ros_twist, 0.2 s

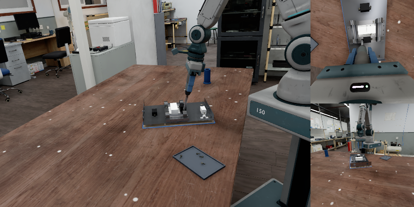R 260 -358 145, 16 -13 -98, -51 -86 3, 34. Base. Camera 864 394 497, -45 -80 -40, -85 52 -7

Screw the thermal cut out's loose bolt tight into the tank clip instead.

twist: {linear: {x: 0.002, y: -0.003, z: -0.022}, angular: {x: 0.00, y: 0.00, z: 0.00}}
gripper: {position: 0.000}
cmd_vel: {linear: {x: 0.000, y: 0.000}, angular: {z: 0.00}}
